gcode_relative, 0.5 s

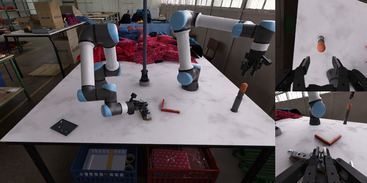R 441 -7 80, -54 82 -21, 84 55 0, 11. L 394 647 295, 0 0 -100, 26 -97 0, 60. Camera 1267 -17 686, -85 -3 -52, -3 100 -1

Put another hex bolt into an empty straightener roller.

T1 G91 G1 X-0.2 Y0.0 Z-5.5 A0.0 B0.0 C0.0 S8.4
